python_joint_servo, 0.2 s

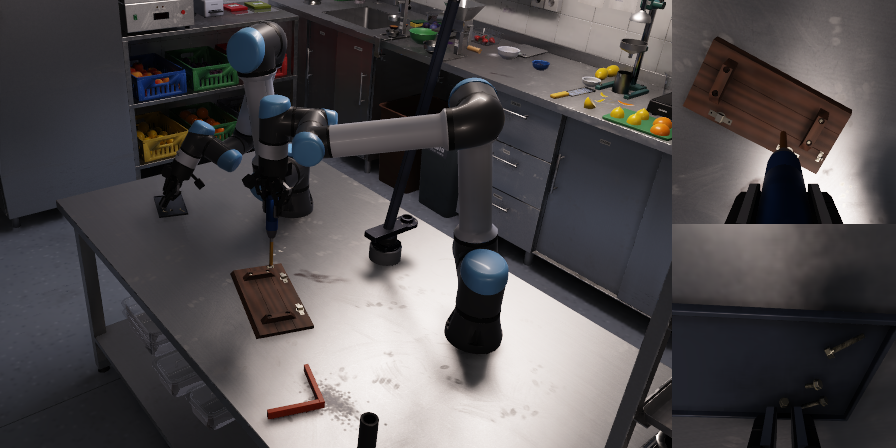R joints -62 10 153 184 69 -43, 428 -637 796, 48 -13 -87, 26 97 0, 10. L joints 42 9 92 102 91 52, 388 -50 1031, 2 0 -100, 18 -98 0, 32. Camera 1267 1269 1892, -56 -67 -50, -79 62 5
right.servo_j([-1.079, 0.169, 2.666, 3.207, 1.198, -0.748])
right.gripper.move(0.010)
left.servo_j([0.730, 0.160, 1.598, 1.778, 1.582, 0.909])
left.gripper.move(0.032)

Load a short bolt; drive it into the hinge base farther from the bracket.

right.servo_j([-1.079, 0.179, 2.667, 3.220, 1.198, -0.748])
left.servo_j([0.730, 0.160, 1.596, 1.776, 1.582, 0.909])
left.gripper.move(0.023)
